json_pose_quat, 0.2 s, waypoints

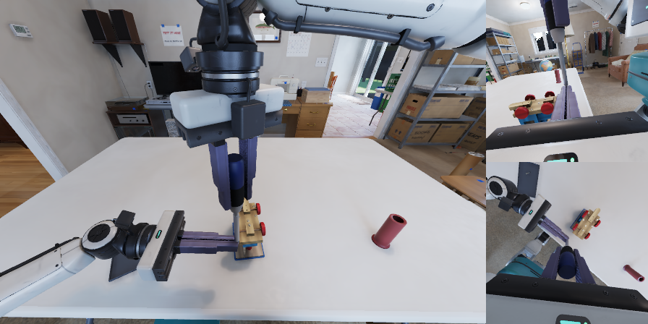R 360 13 299, 0 0 -100, 55 -83 0, 30. L 360 23 154, 3 -99 -11, -100 -3 1, 2. Base. Camera 159 0 496, 84 0 -54, 0 -100 0
{"right": {"position": [0.360, 0.013, 0.299], "rotation": [0.002, 0.958, 0.288, -0.002], "gripper": 0.030}, "left": {"position": [0.360, 0.023, 0.154], "rotation": [0.467, 0.534, -0.517, 0.478], "gripper": 0.002}, "base": [0.000, 0.000, 0.000]}

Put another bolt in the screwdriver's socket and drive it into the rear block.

{"right": {"position": [0.360, 0.012, 0.300], "rotation": [0.001, 0.985, 0.170, -0.003], "gripper": 0.000}, "left": {"position": [0.361, 0.023, 0.155], "rotation": [0.467, 0.534, -0.517, 0.479], "gripper": 0.000}}
